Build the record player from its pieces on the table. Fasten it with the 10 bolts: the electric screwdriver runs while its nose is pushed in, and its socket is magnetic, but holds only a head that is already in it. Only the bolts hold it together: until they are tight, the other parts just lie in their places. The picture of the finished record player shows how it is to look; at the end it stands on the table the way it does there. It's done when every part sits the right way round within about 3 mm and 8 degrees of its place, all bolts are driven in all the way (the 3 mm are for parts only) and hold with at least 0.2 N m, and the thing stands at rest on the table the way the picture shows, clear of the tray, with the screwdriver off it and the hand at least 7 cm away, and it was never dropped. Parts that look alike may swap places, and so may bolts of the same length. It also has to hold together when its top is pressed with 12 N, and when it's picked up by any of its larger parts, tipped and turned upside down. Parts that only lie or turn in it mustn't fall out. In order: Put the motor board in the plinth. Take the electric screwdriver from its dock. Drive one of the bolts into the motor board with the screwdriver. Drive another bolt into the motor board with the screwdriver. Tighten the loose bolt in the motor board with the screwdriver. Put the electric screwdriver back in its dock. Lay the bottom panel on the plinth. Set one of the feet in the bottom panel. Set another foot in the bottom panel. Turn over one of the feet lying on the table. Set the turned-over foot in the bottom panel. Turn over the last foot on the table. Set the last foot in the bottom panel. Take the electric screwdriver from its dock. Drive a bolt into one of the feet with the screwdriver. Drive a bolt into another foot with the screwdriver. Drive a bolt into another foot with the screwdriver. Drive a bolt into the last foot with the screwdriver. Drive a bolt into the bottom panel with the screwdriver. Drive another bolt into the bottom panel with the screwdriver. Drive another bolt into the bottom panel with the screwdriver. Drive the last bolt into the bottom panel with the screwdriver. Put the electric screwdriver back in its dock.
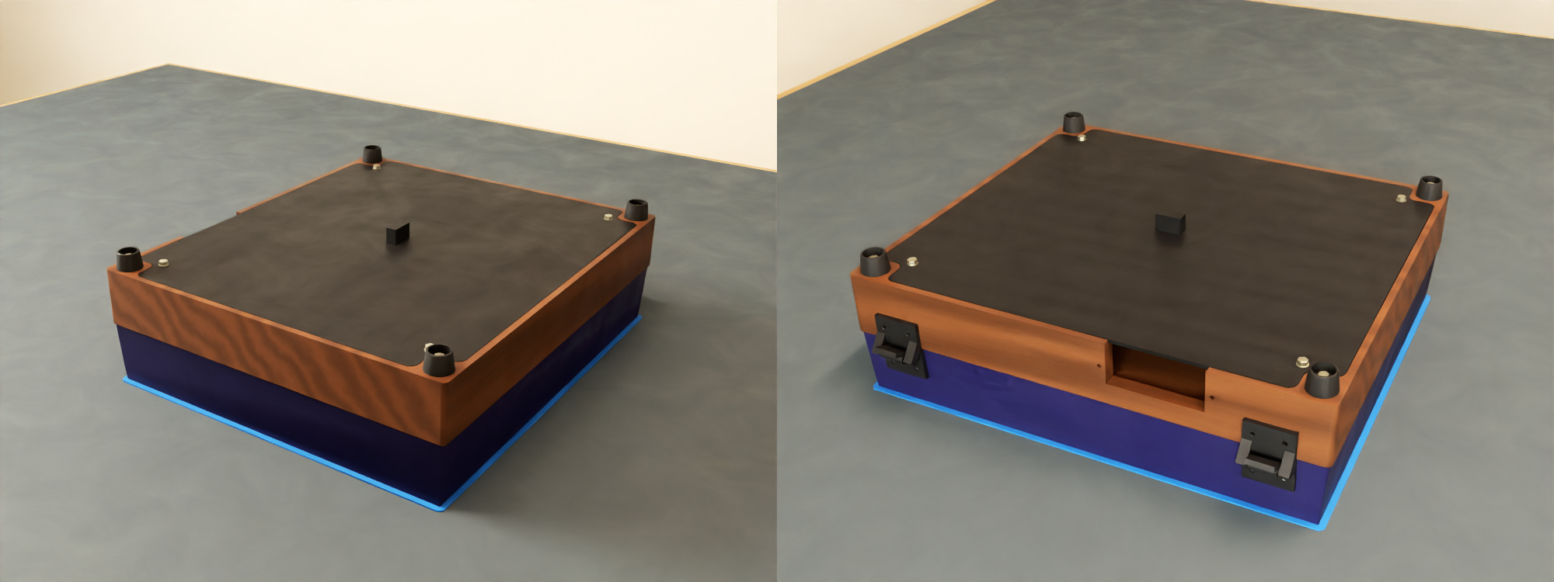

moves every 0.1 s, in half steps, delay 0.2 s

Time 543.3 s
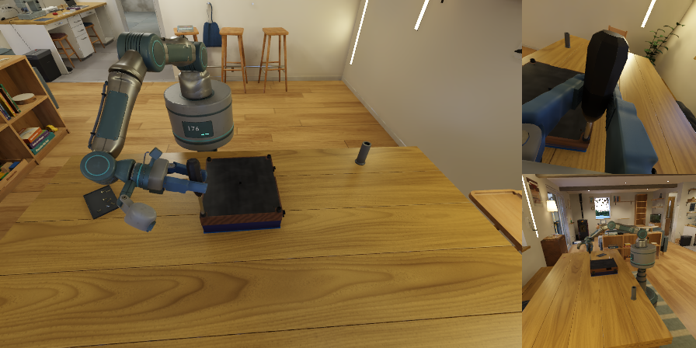C541 R467618369595530507507502400031e414553448

R501506504
hold
R500504503
hold
hold
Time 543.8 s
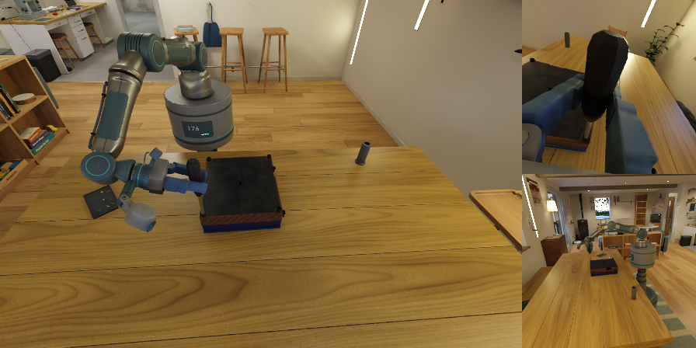C541 R466618369595530507507502400031e414553448

R502506503
hold
R502504503
hold
hold
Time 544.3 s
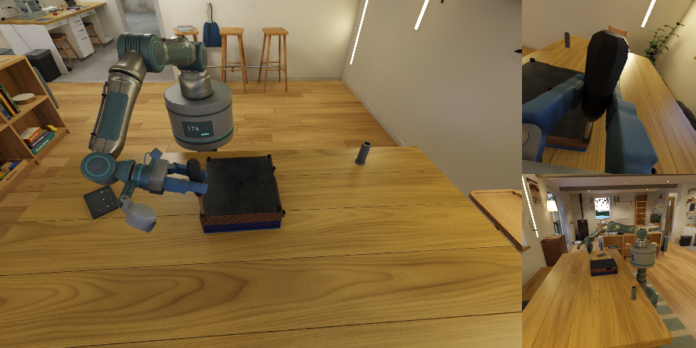C541 R467619369595530507507502400031e414553448

R501504504
hold
hold
hold
R500506503
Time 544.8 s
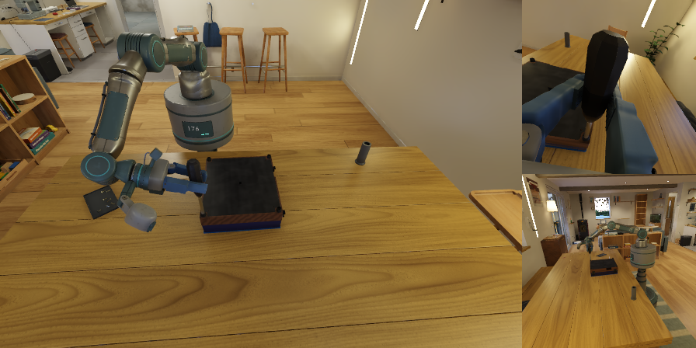C541 R466619369595530507506502400031e414553448

hold
hold
R502502503
R502504503
hold
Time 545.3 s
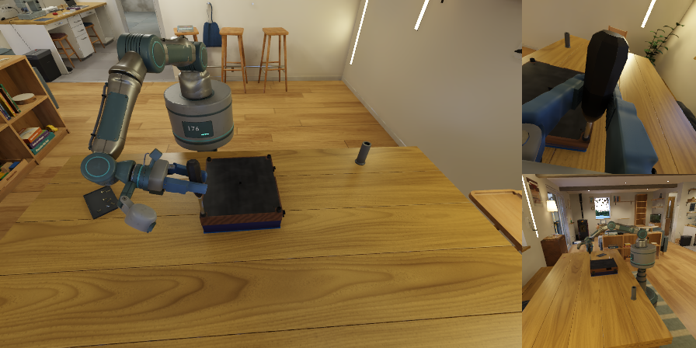C541 R466619369595530507507502400031e414553448

hold
hold
hold
hold
R501504504
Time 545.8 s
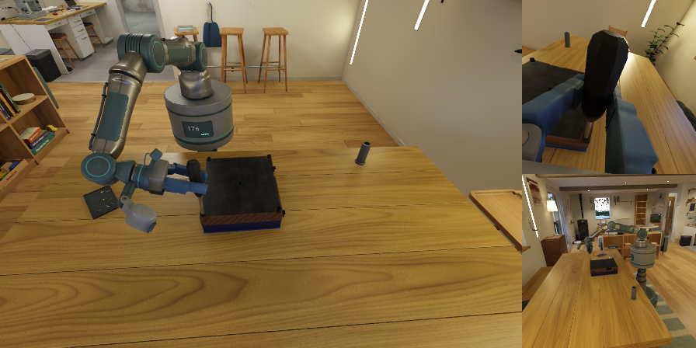C541 R467619369595530507507502400031e414553448

hold
R501506502
hold
hold
hold
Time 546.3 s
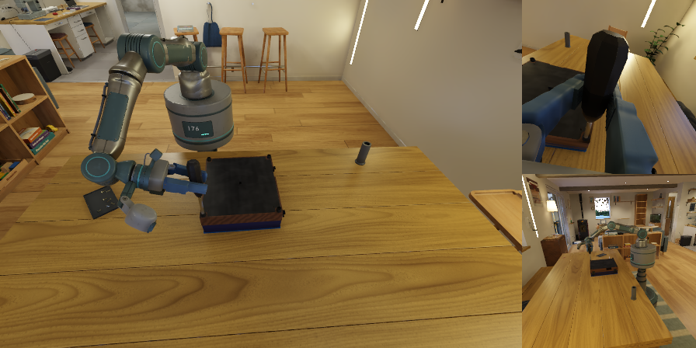C541 R466619369595530507507502400031e414553448

hold
hold
hold
hold
hold
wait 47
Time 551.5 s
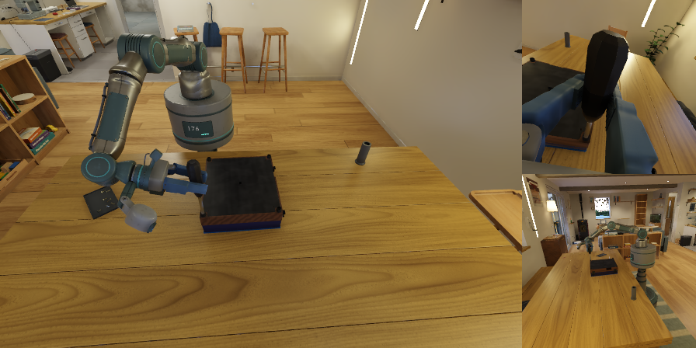C541 R466619369595530507507502400031e414553448

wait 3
R501494504
R501484504
R498478504
R496472505
R484466509497500502500
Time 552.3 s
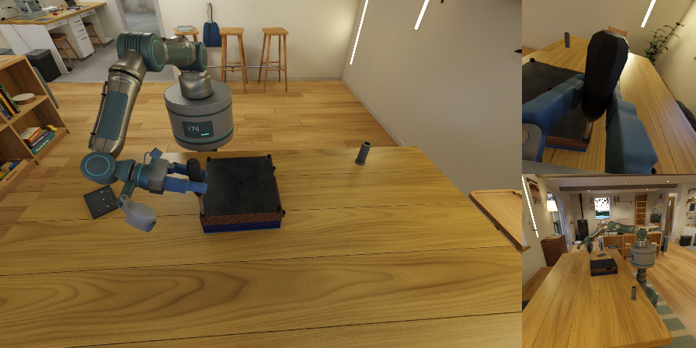C541 R466618369595530507506502400031e414552448

R472466516495500504500
R449472529494500505500
R430480541492498506500
R414490546492498506500
R407500546490496507500
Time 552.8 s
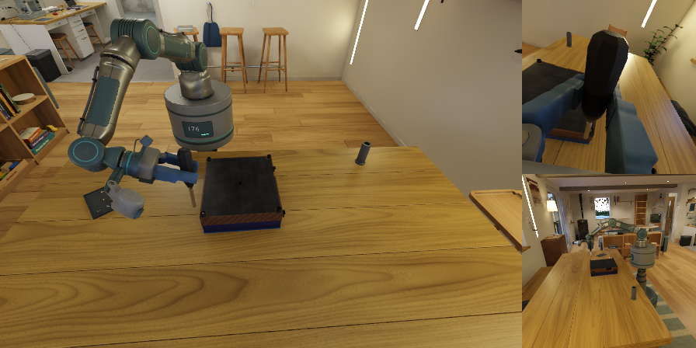C541 R457611374594533505506497400031e409541453

R407508546492496509500
R408510548492496509500
R408510548493496508500
R406512545493496508500
R404518543493496508500
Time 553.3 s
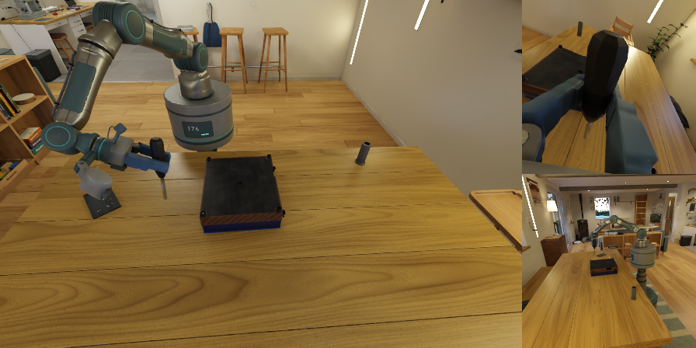C541 R433613386592540504509490401031e397535459

R406522545492496506500
R406526545494496505500
R408530545495496506500
R408532545495496506500
R408532545494496505500
